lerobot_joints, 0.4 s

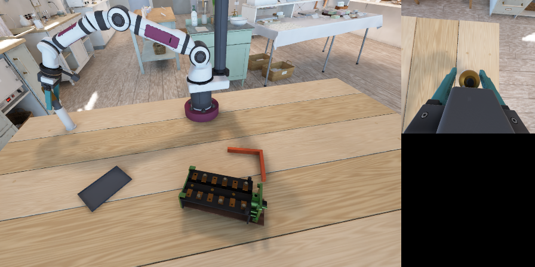R joints 92 56 55 -12 48 -13, -24 -648 140, -1 -45 -89, -100 3 0, 55. Camera 762 -117 539, -74 10 -66, 17 98 -4
{"j1.pos": 92.2, "j2.pos": 56.4, "j3.pos": 55.0, "j4.pos": -12.5, "j5.pos": 48.4, "j6.pos": -13.3, "grip.pos": 69}

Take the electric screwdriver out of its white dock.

{"j1.pos": 92.2, "j2.pos": 56.4, "j3.pos": 55.0, "j4.pos": -12.8, "j5.pos": 48.3, "j6.pos": -12.4, "grip.pos": 19}
